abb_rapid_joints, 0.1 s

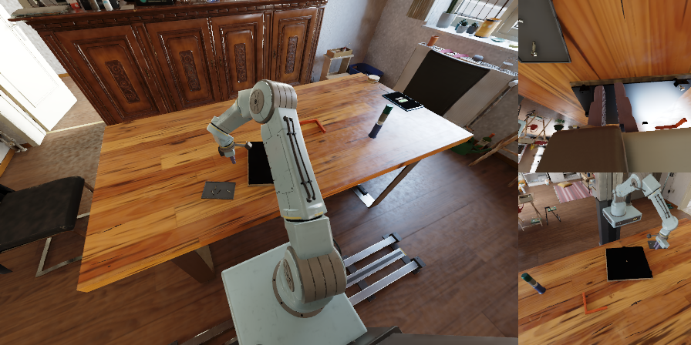R joints 10 52 27 90 -57 62 -59, 621 30 91, -4 -17 -98, 98 -21 -1, 13. Torso joints 515. Base. Camera 11 155 738, 59 -25 -77, -39 -92 0
MoveAbsJ [10.4,52.5,27.2,90.0,-56.5,61.6,-59.1], vmax, fine, tool0;
g_MoveTo 13.4;
Set_torso [514.6];
Set_base [0.0,0.0,0.0];

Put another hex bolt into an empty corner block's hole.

MoveAbsJ [4.8,51.0,24.3,93.8,-61.6,62.2,-58.0], vmax, fine, tool0;
